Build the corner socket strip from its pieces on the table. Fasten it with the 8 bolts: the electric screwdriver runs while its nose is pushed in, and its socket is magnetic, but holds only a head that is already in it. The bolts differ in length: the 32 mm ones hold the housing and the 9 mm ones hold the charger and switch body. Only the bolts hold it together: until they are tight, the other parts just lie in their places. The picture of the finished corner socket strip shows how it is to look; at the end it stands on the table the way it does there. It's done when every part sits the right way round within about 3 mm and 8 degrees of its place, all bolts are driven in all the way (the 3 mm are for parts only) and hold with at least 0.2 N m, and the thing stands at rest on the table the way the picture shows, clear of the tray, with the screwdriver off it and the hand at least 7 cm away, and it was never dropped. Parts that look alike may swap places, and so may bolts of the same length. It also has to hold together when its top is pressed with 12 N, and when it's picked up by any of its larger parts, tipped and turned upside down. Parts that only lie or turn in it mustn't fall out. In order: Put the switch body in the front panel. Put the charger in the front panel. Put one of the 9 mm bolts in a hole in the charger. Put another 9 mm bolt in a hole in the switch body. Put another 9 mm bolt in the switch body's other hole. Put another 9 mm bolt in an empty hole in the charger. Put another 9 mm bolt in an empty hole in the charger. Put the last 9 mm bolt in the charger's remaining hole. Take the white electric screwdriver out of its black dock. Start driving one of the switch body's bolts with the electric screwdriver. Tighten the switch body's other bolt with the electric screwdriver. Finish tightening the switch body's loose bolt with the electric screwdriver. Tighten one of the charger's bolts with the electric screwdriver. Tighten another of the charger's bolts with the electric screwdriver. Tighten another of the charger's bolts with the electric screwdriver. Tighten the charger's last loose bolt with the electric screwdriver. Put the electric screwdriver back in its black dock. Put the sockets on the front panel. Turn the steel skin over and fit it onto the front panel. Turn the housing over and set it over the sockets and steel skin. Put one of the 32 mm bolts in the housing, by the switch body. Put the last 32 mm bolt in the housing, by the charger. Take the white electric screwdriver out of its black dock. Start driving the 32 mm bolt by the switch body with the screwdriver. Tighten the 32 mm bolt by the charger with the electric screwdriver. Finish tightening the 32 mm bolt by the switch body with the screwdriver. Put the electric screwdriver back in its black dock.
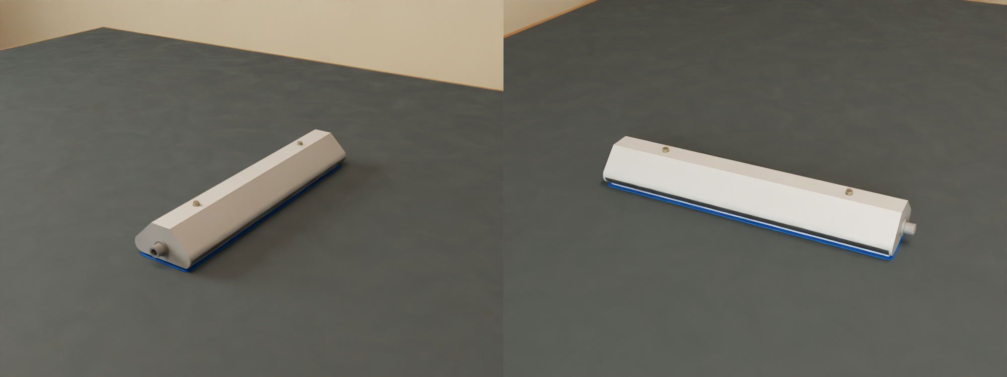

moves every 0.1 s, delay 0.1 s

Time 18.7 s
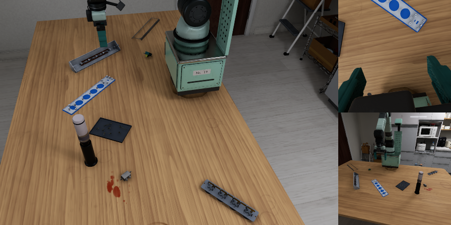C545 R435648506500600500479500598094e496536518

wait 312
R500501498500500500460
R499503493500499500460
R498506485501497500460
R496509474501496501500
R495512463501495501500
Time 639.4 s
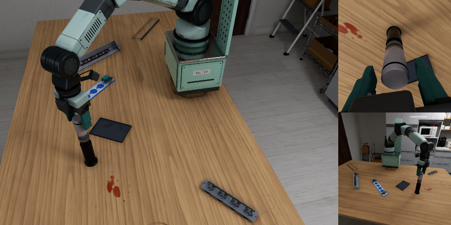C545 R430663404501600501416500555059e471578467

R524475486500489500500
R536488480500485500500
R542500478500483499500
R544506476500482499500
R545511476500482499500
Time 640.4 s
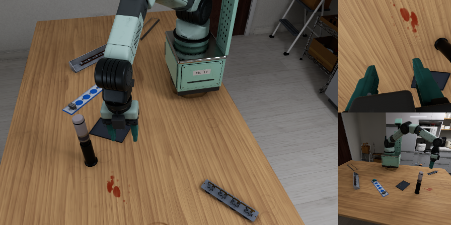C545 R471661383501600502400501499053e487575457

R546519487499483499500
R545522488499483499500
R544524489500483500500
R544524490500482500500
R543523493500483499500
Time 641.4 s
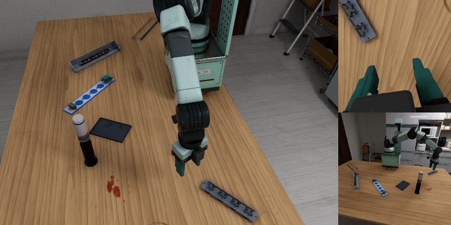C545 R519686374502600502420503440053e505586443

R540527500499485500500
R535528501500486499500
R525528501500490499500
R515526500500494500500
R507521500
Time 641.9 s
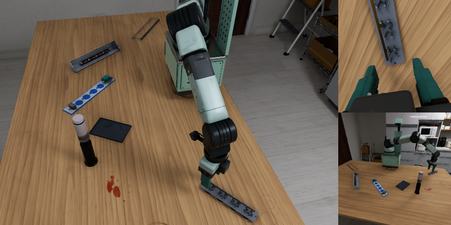C545 R537701374502600503437504423053e514597437

R502515500
hold
hold
hold
R500500500
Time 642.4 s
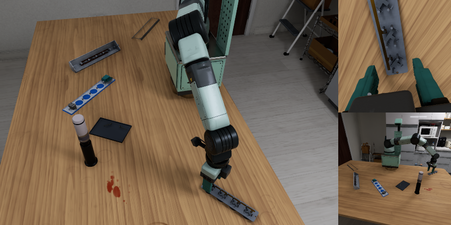C545 R538706374502600503438504422053e516601436

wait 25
R500501500
R500507500
R501513499
R502516499500500499500
R503517500
R503514500
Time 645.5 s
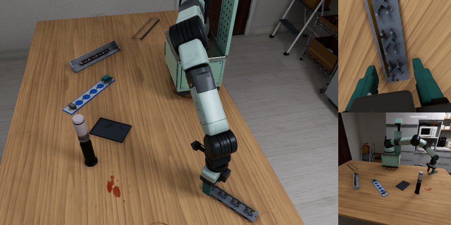C545 R538712373503600503438504422053e516605435

R502512500
R500507500
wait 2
R500500500500500500475
R500500500
hold
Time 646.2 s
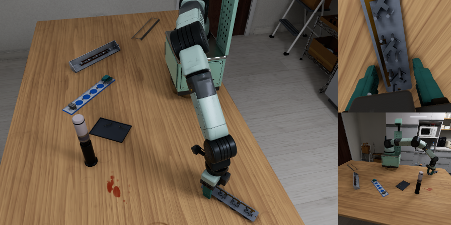C545 R539716373503600503438504422053e517609434

hold
hold
hold
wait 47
R500496500
R499488500
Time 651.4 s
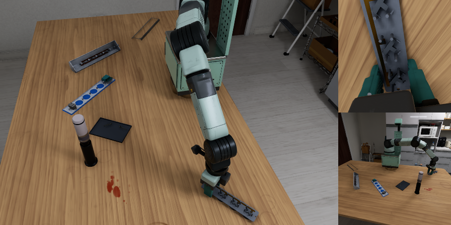C545 R539716374503600503438504422039e517609434

R498477500
R498466501501501500500
R495464504503505501500
R487470510506510502500
R480478514508514503500
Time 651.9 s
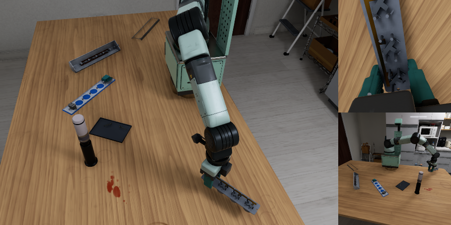C545 R537701375502600505434505425039e516599436

R478485517509516504500e490491504
R479490519509516504500
R479493519509516503500
R479493518509516503500
R479492518510516504500
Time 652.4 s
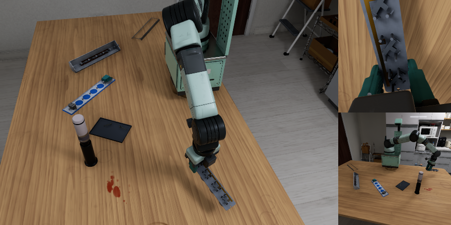C545 R525695384500598521415511449039e511594439

R478491518510516504500
R477491519509516504500
R477491518509516504500
R477490517509515503500
R477490516509516503500
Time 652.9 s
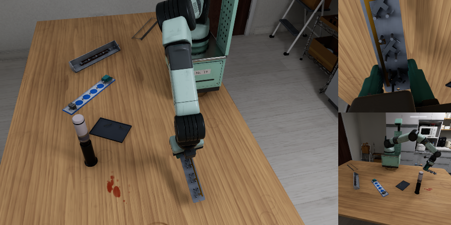C545 R514690394502593538403511479039e506592441

R479491516509516504500
R479492516509516504500
R481492514508516504500
R481493515508517504500
R483493515508516504500
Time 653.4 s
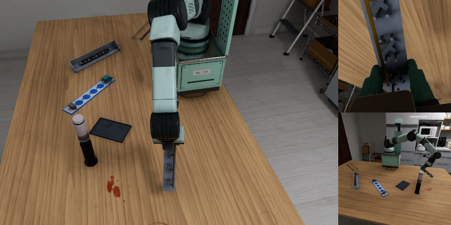C545 R503685403509586550401505510039e500592442

R483494516508517504500
R483495515507517504500
R483496515506517504500
R483496514507516505500
R484496513507516505500
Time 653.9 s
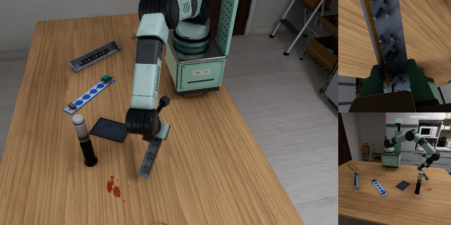C545 R493682411520580557409494541039e494591445

R485497513506517504500
R485497513506517504500
R485497512506517505500
R486497512506517505500
R487497512506517505500
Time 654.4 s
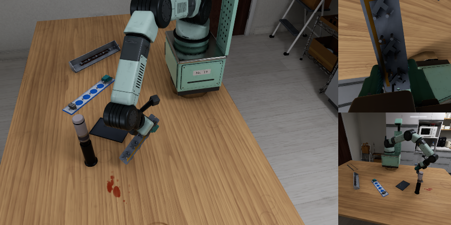C545 R485681418532575558427481566039e488591448

R487498512506517505500
R486498512505517505500
R485499511505517505500
R485499510505517505500
R485499511505517505500
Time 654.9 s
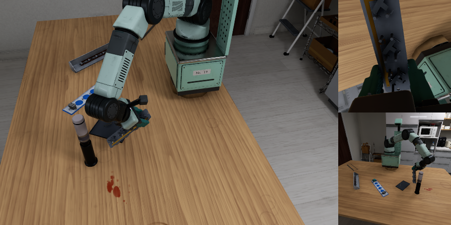C545 R478680424543573553454467582039e483589452

R485500510505517505500
R484500510505517505500
R484500510505517505500
R485500509505517506500
R486500509505517506500
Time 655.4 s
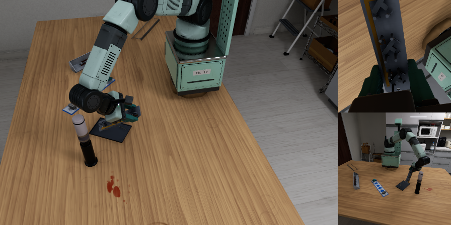C545 R470680430552573545485456589039e477588456

R486501510505517506500
R485501510504517505500
R484501510504517506500
R483502510504517506500
R483503510504517506500
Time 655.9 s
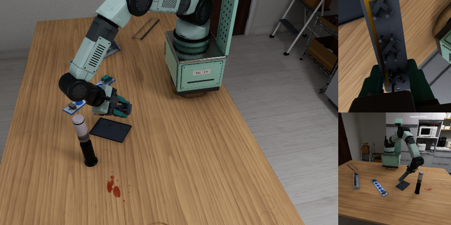C545 R462680435557575534518449584039e473585461

R483502510505517506500
R483502510505517506500
R483503511504517507500
R482503512503516507500
R481502514503517507500
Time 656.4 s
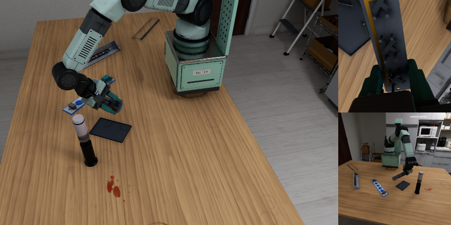C545 R453682441557580521549447569039e470583465

R480503515504517507500
R481505514504516507500
R480506515504517508500
R479505517503517508500
R478505518503516508500
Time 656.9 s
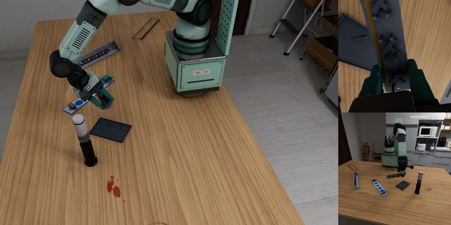C545 R442684449551586510574451545039e467580470

R477507519504516508500
R478508518504516509500
R479507519503516509500
R478506520503517509500
R478506521503517509500
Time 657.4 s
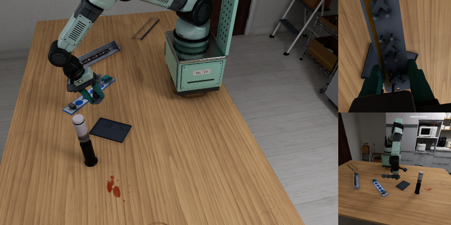C545 R430688460539592502591462517039e465578474

R478507520503516509500
R478508520503516509500
R478507520503516509500
R477507520503516509500
R477506520504516509500
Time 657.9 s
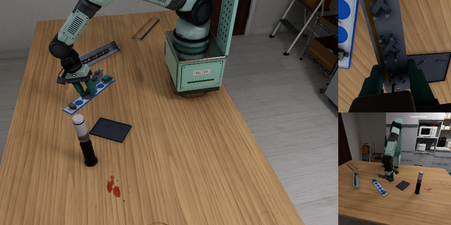C545 R419692471523597497596477486039e463577477

R478506521504516509500
R478506521503516509500
R479507522503516508500
R480511521503515508500
R483518519503512507500
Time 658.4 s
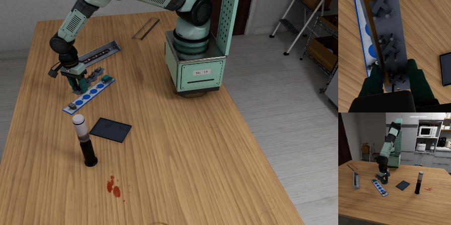C545 R407695482507600499590494457039e461579479

R488524513502508505500
R494528506501504503500
R498527501500502501500
R500522500
R500513500
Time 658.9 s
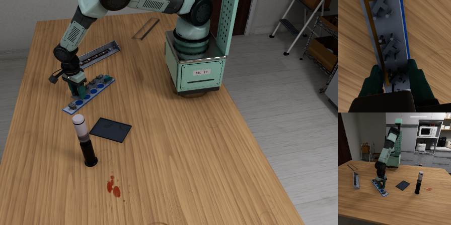C545 R403709487501600501585500447039e456588479

R501506500
hold
hold
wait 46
R498501499
R496502499
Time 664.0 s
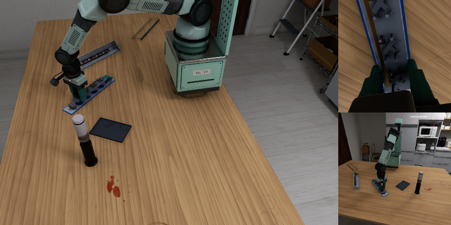C545 R403711487500600501585500447038e455590479

R496502499499500500500
hold
hold
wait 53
R501500500
hold
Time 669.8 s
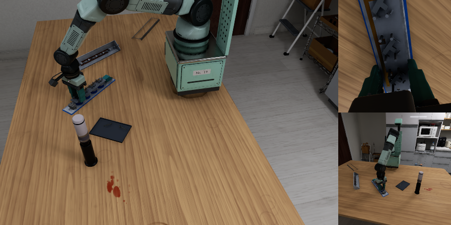C545 R401712486500600500585500447038e454591480

R500500500
hold
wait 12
R500501500
R500503500
R501504500
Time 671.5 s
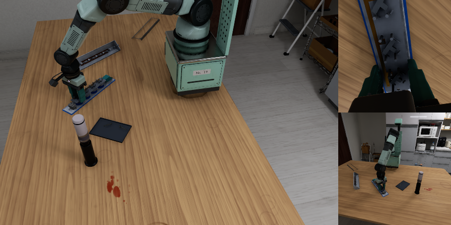C545 R402712486500600500585500447038e454591480

hold
hold
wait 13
R499501500
R499503501
R500505501
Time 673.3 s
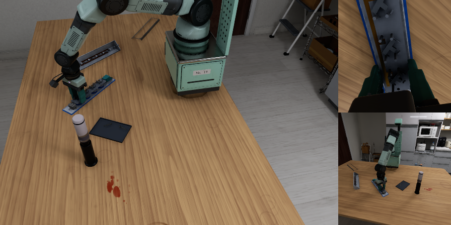C545 R402713486500600500585500447038e454592480

R500504500
R500503500
R500503500
hold
hold
